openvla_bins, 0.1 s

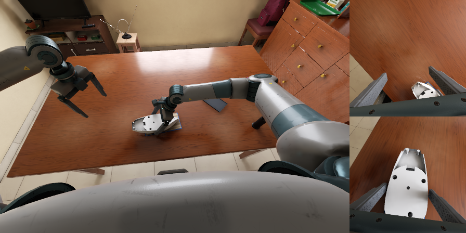R -116 37 747, -49 53 70, -22 -85 49, 123. L -379 -59 590, 1 50 86, 38 -80 46, 122. Base. Camera 698, 0 -50 -86

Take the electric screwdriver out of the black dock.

131 125 124 128 128 128 245 128 128 128 128 128 128 242 128 128 128
